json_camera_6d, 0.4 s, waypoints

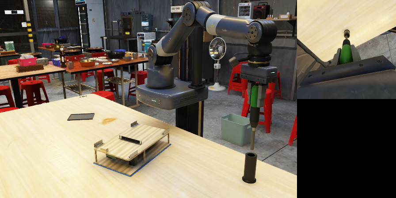R 352 10 896, 3 96 28, -42 -24 88, 30. Base. Camera 1332, -3 -96 -29
{"arm": {"position": [0.352, 0.010, 0.896], "rotation": [-0.909, 0.145, -0.392, -0.416, -0.241, 0.877], "gripper": 0.030}, "base": [0.000, 0.000, 0.000]}

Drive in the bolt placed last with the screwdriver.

{"arm": {"position": [0.336, -0.012, 0.906], "rotation": [-0.925, 0.135, -0.356, -0.379, -0.247, 0.892], "gripper": 0.000}, "base": [0.000, 0.000, 0.000]}
